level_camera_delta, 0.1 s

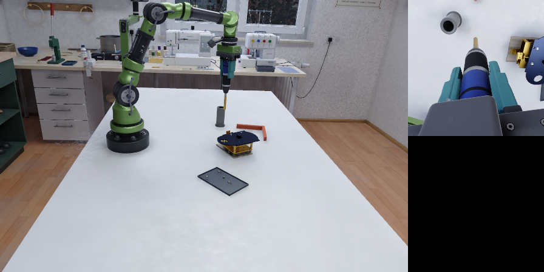R 112 307 1352, 1 100 -1, 68 -1 -73, 35. Camera 571, 2 41 91, 100 -4 0

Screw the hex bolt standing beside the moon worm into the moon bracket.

R503501447499507500465
